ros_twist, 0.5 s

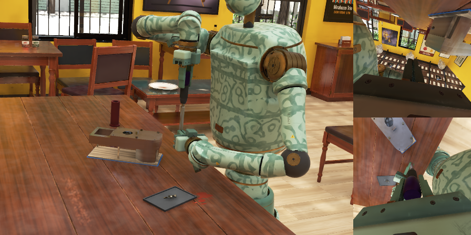R 314 0 1074, -1 1 -100, -83 -56 0, 35. L 315 9 891, -9 -100 0, 100 -9 0, 4. Base. Camera 1017 1432 1423, -41 -87 -29, -91 41 8

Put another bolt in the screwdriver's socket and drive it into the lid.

right_twist: {linear: {x: 0.000, y: 0.000, z: 0.000}, angular: {x: 0.00, y: 0.00, z: 0.00}}
right_gripper: {position: 0.025}
left_twist: {linear: {x: -0.001, y: 0.001, z: -0.001}, angular: {x: 0.00, y: 0.00, z: 0.00}}
left_gripper: {position: 0.018}
cmd_vel: {linear: {x: 0.000, y: 0.000}, angular: {z: 0.000}}
